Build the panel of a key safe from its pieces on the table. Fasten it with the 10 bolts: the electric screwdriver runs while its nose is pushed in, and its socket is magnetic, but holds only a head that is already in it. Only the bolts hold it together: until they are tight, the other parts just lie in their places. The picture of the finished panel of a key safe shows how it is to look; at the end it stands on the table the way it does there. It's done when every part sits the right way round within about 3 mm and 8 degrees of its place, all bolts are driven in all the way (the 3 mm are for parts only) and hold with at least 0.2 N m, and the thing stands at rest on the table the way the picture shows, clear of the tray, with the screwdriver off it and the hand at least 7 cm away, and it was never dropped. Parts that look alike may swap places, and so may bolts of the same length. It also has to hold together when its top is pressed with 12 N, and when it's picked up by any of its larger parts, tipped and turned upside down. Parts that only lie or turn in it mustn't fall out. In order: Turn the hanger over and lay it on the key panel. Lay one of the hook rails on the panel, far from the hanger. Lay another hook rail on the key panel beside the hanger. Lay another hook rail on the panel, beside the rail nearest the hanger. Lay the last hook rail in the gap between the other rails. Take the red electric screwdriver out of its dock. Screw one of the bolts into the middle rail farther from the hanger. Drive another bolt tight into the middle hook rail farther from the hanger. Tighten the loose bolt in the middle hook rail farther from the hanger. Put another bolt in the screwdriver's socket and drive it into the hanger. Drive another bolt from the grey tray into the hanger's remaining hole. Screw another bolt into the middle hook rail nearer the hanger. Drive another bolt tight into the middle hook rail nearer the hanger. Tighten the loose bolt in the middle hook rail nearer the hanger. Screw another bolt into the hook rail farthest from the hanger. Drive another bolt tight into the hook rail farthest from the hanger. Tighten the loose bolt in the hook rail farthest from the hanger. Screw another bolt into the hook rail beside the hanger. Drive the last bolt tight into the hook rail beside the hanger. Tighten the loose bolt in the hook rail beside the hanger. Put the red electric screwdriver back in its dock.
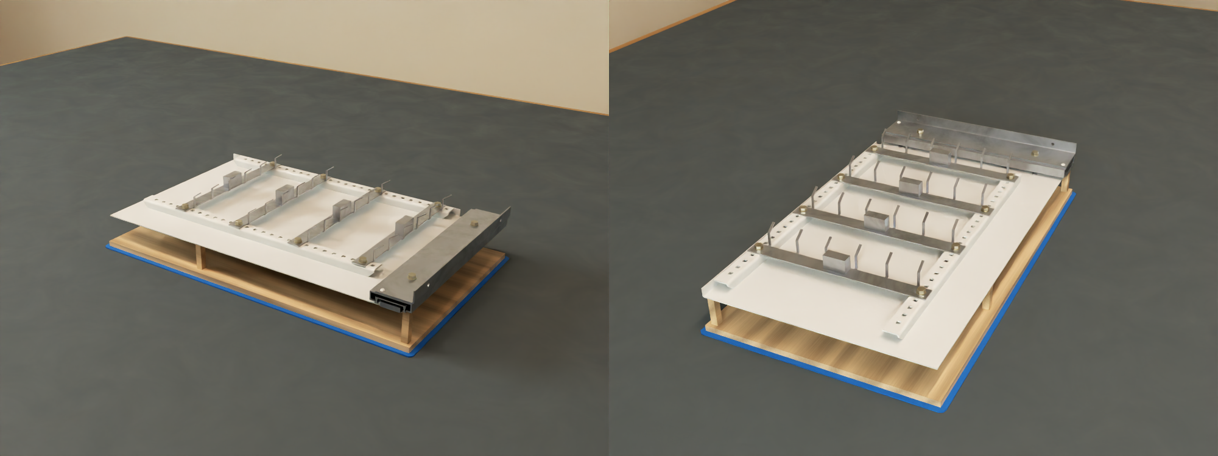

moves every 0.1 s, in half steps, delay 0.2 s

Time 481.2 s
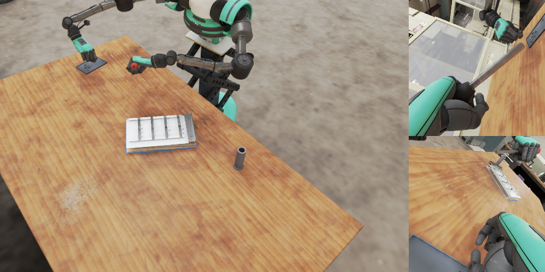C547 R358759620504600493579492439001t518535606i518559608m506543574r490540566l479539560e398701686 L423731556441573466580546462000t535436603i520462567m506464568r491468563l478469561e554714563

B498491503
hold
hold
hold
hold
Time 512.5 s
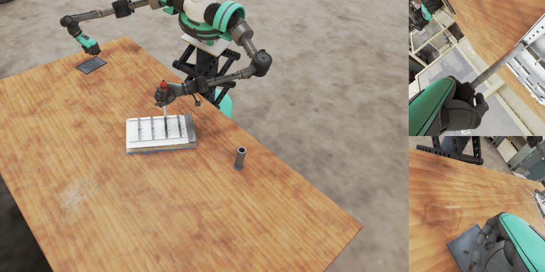C547 R354765645498600497598502481002t517534606i518559608m506543574r490541566l479539560e391722701 L458734512437511423575484436000t535436603i520462568m506464568r491468563l478469561e579718574

L497502497
L500502497
L503502497
L504502499r499491491
hold
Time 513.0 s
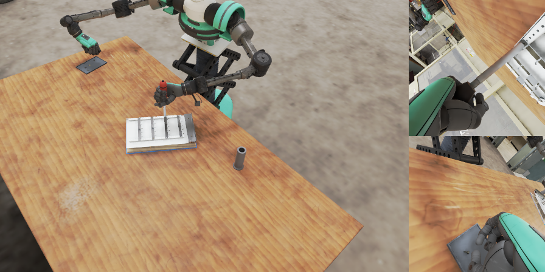C547 R354765645498600497598502481002t517534606i518559608m506543574r490541566l479539560e391722701 L458734511437512423575484436000t535436603i520462568m506464568r490468563l478469561e579718574

L503502503m499490491l500492487
L501502504i501492489e504496502
hold
L500502503
hold
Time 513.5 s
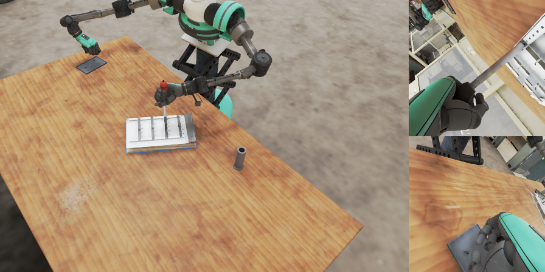C547 R354765645498600497598502481002t517534606i518559608m506543574r490541566l479539560e391722701 L458734511437512423575484436000t535436603i520462568m505464567r491468563l478469561e579718574

L499502501
L497502500
hold
L500502500m500490492
L501502499
Lr500490492
L501502501
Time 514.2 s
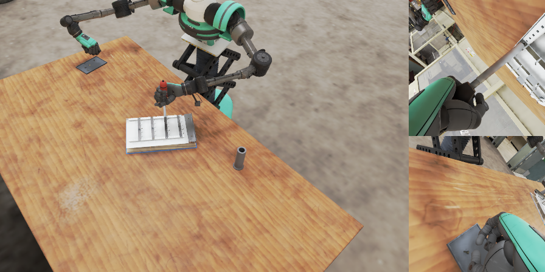C547 R354765645498600497598502481002t517534606i518559608m506543574r490541566l479539560e391722701 L458734511437512423575484436000t535436603i520462567m505464567r491468563l478469561e579718574

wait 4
Li501492488r499491492
hold
hold
L500506500r498491491
L500508500
L500510500
L500510500
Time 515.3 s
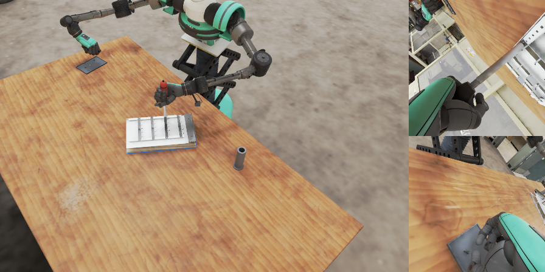C547 R354765645498600497598502481002t517534606i518559608m506543574r490541566l479539560e391721701 L458734511437512423575484436000t535436603i520462567m505464568r491468563l478469561e579718574

L500510500
hold
hold
hold
Lr499490492
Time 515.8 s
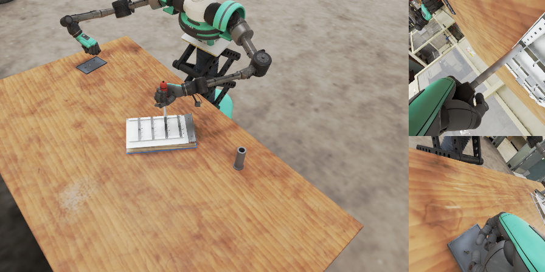C547 R354765645498600497598502481002t517534606i518559608m506543574r490541566l479539560e391721701 L458735511437512423575484436000t535436603i520462567m505464568r490468563l478469561e579718574

hold
Li500492489
hold
Ll501491488
L500504503
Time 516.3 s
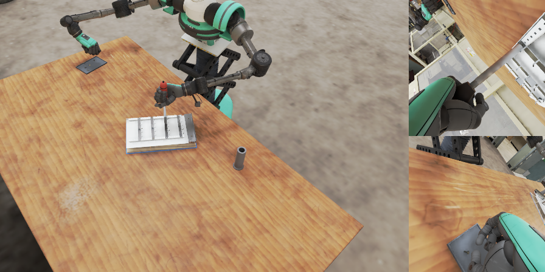C547 R354765645498600497598502481002t517534606i518559608m506543574r490541566l479539560e391722701 L458735511437512423575484436000t535436603i520462567m505464568r491468563l478469561e579718574

L501500501
hold
hold
hold
Lr500491491
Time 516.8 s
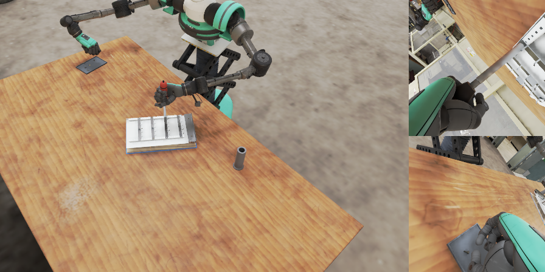C547 R354765645498600497598502481002t517534606i518559608m506543574r490541566l479539560e391722701 L458734511437512423575484436000t535436603i520462568m505464568r491468563l478469561e579718574

Ll500492488
L500500500
L500494500
L501488501
L500480503
L499472501r499491492
L499472501
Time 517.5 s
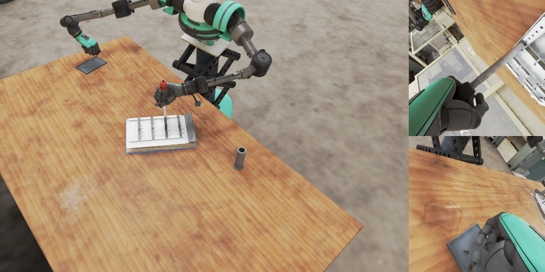C547 R354766645498600497598502481002t517534606i518559608m506543574r490541566l479539560e391722701 L458734511437512423575484436000t535436603i520462567m505464568r491468563l478469561e579718574

L500474500
L500474500r498491492e502482496
L500482500i501492488
hold
L501496501
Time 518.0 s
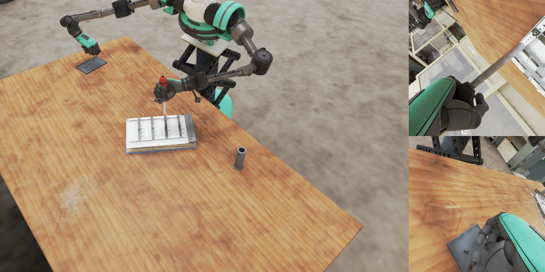C547 R354766645498600497598502481002t517534606i518559608m506543574r490541566l479539560e391722701 L458727511437511423575484436000t535436603i520462567m505464568r491468563l478469561e579715573

hold
hold
hold
Lm500490491
hold
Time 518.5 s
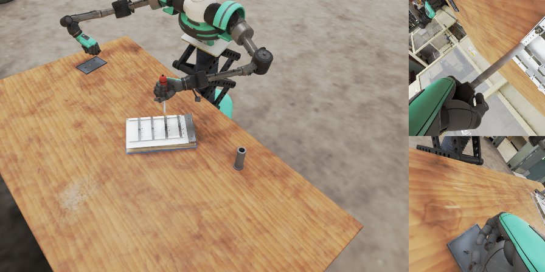C547 R354765645498600497598502481002t517534606i518559608m506543574r490541566l479539560e391722701 L458726511437511423575484436000t535436603i520462567m505464568r490468563l478469561e579714573

Li501492489
Lr499490492
hold
hold
hold
Lr499491491
hold
hold
Lm500490492
hold
hold
hold
hold
Li500492489
hold
Lm499490492
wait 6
Li501492489
hold
hold
hold
hold
R501504501
R500518500501506499500
R500530500501510499500
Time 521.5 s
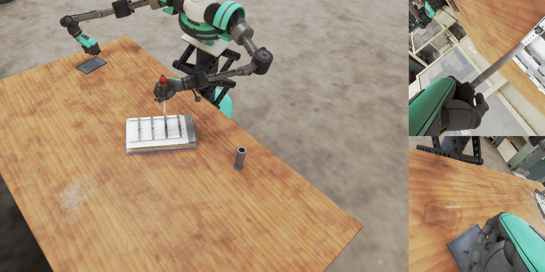C547 R354765645498600497598502481002t517534606i518559608m506543574r490541566l479539560e391722701 L458726511437511423575484436000t535436603i520462567m505464568r491468563l478469561e579714573

R501540501501512499500
R501540501500508500500 Lm500490491
R501530501 Lr499490492
R501516499
hold
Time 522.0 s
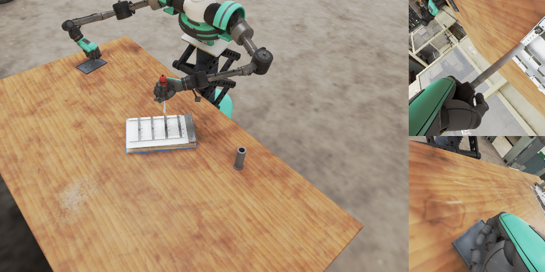C547 R354772645498600498597501474002t517534606i518559608m506543574r490541566l479539560e392724702 L458726511437511423575484436000t535436603i520462567m505464568r491468563l478469561e579714573

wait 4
R501500501 Lm500490492
hold
R500502500
hold
R500504500t501500500
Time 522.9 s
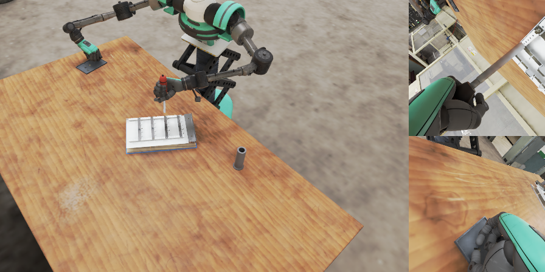C547 R355775645498600498597501474002t517534606i518559608m506543574r490541566l479539560e393725702 L458726511437511423575484436000t535436603i520462567m506464568r491468563l478469561e579714573

Rt501501500i500499500
R500502503t500505500i500495500
Rt500504501
hold
Rt500502500i500496500
R500500500t500503500
Rt500504500
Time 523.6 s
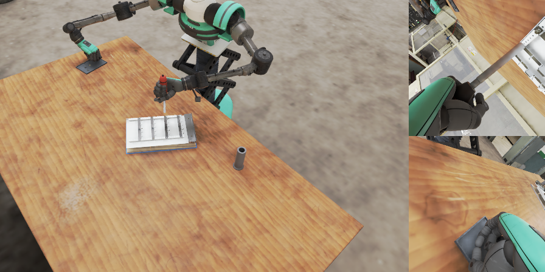C547 R355775645498600498597501474000t517539606i519555607m506543574r490541566l479539560e393725701 L458726511437511423575484436000t535436603i520462567m506464568r491468563l478469561e579714573

R500502500t500500499i500499499 Lr499491491
Rt501502498i501498498m500500497r500500497l500500497
hold
Ri500497499m500500497
Rt500503499m500500497r500500497l500500498
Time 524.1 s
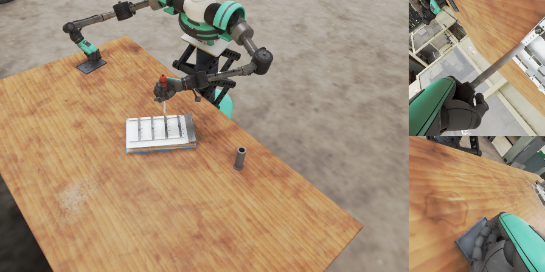C547 R355775645498600498597501474000t517540606i519553607m506543574r490541566l479539559e393725701 L458726511437511423575484436000t535436603i520462567m506464568r491468563l478469561e579714573

Rm500500497l500501498
Rm500500497r500500497l501501498 Li500492489
Rm500500497l500501498
Rm500501498r499501498
Lm499490492
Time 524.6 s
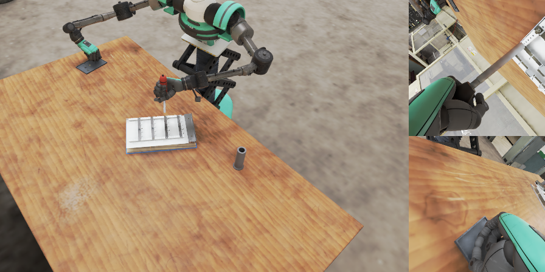C547 R355775645498600498597501474000t518540606i519553607m507543568r490541560l479540555e393725701 L458726511437511423575484436000t535436603i520462567m506464568r491468563l478469561e579714573

Rl500500499
R499500501
R499496501
R500490500
R501482501
R501474501i501497498
R501470501
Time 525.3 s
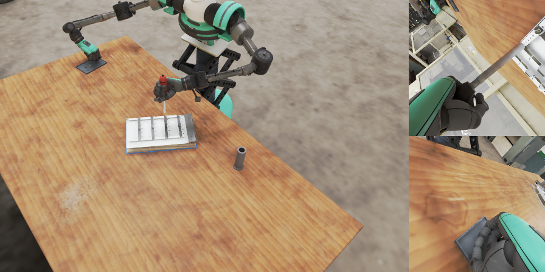C547 R354775645498600498597501474000t518540606i519553608m507544567r490542559l478540553e393725701 L458727511437511423575484436000t535436603i520462567m505464568r491468563l478469561e579714573

R500466500t500502499
R499466501 Li501492489m500490491
R500470503
hold
R501494501
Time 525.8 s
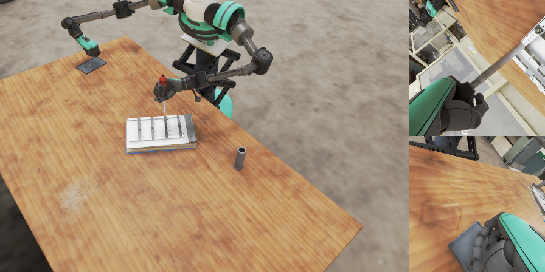C547 R354767645498600498597501474000t518540606i519553608m507544567r490542559l478540553e392723702 L458726511437511423575484436000t535436603i520462567m505464568r491468563l478469561e579714573

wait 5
Lr499490492
Lm500490492
R507500493497498500500i500496498 L501492501
R515502486493494501500 L498486504
R522504480490490504500 L484488515507498499500
R525506477489488502500 L465494527513498496500
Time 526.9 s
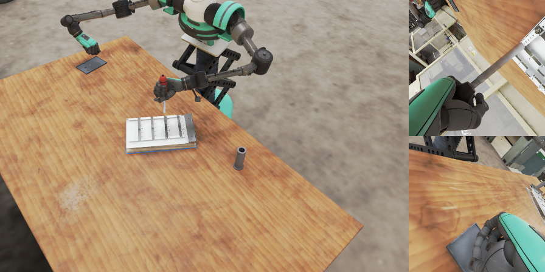C547 R355766645498600498597501474000t518540606i519553608m507544567r490542559l478540553e392723703 L458726511437511423575484436000t535436603i520462567m506464568r491468563l478469561e579714573

R529508470486486502500 L443506542521496494500
R532510464483484502500 L427518551526496492500
R535508462483482502500 L420526558527496494500
R535508462483482502500 L422528560528494495500
R538506462482482501500 L424530560528494495500
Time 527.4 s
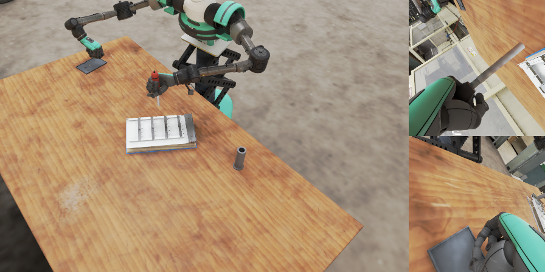C547 R361767638496599488599502483000t518540606i519553608m507544567r490542559l478540553e393726704 L450726517439521424576488436000t535436603i520462567m506464568r491468563l478469561e573709570

R538508465482482501500 L423530558530494497500e431520488
R537508466482484501500 L423530558530496497500
R532508467483484499500 L422528560528496498500
R529510470486486500500 L423530558530496500500m499490492
R525508471486488500500 L423532555528494501500
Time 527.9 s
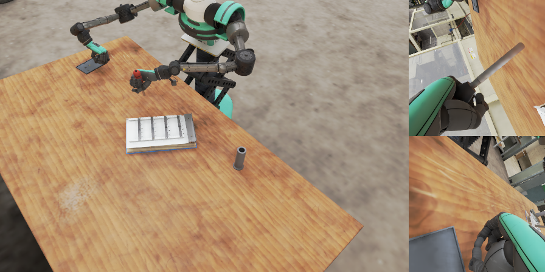C547 R370769627498596471600502500000t518540606i519553608m507544567r490542559l478540553e395730703 L428736533443542429578502438000t535436603i520462567m506464568r491467563l478469561e556712566

R521508478489490500500 L423534555528494501500
R516510485492492500500 L423532558527496502500r498491491
R509510492 L423532561528496504500
R506508495497498500500 L423532561528496504500
R503508497e497496500 L423532561528496504500
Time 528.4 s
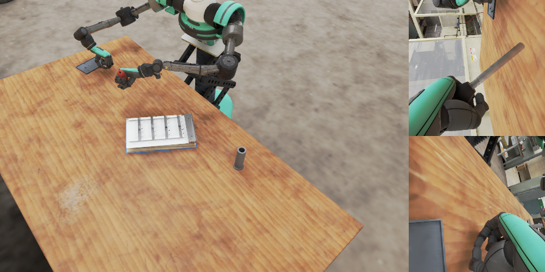C547 R376772620502592461599502510000t518540606i519553608m507544567r490542559l478540553e396733700 L408745548446558439581516444000t535436603i520462567m505464568r491468563l478469561e537721568

R503508500 L424530560528496507500
R500504503500500500500 L424532560527496508500
Ri501496497 L424532560527496508500r499491491
L424530557525496509500m500490491
R500498500 L427530554525496509500
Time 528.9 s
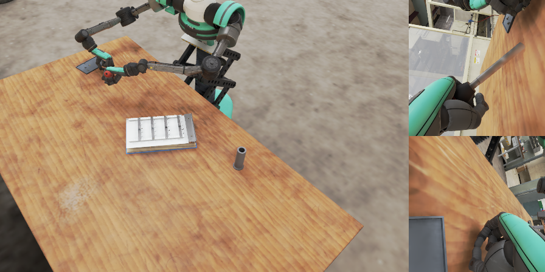C547 R377774619502592460599502511000t518540606i519553608m507544567r490542559l478540553e396733701 L388755563445569453582532452000t535436603i520462567m505464568r490468563l478469561e518729576

L445530549518496508500
L463524545511498506500
L483520540
L493516534503500503500
L499512525
